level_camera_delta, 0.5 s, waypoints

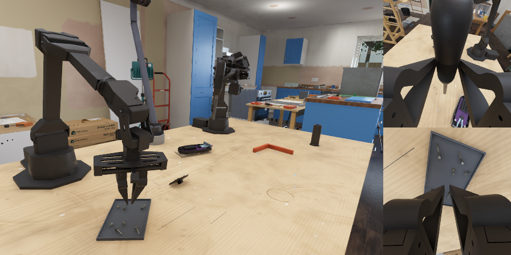R -130 279 455, -11 99 11, -91 -5 -41, 8. L 103 14 838, -57 38 -73, -80 -9 59, 32. Camera 337, 1 23 97, 100 -4 0

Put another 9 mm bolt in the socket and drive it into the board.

R487517490508505499501 L500500500500501500495
